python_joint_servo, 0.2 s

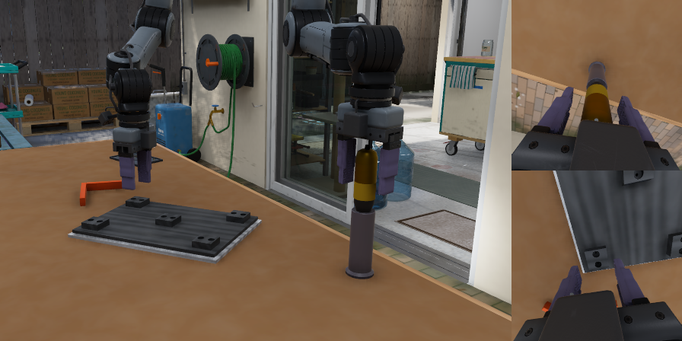R joints 11 1 -47 69 -31 -73 -41, 340 19 72, 0 -1 -100, 89 45 0, 52. L joints -4 -6 58 99 4 -92 -63, 217 545 163, 0 0 -100, -1 -100 0, 70. Torso joints 648. Base. Camera 905 1049 400, -64 -72 -26, -75 66 1
right.servo_j([0.185, 0.026, -0.812, 1.212, -0.535, -1.281, -0.719])
right.gripper.move(0.052)
left.servo_j([-0.070, -0.110, 1.016, 1.734, 0.068, -1.607, -1.096])
left.gripper.move(0.070)
torso.move(0.648)
base.move(0.000, 0.000, 0.000)

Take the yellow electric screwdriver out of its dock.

right.servo_j([0.186, 0.026, -0.810, 1.211, -0.536, -1.281, -0.719])
left.servo_j([-0.070, -0.113, 1.018, 1.711, 0.067, -1.577, -1.096])
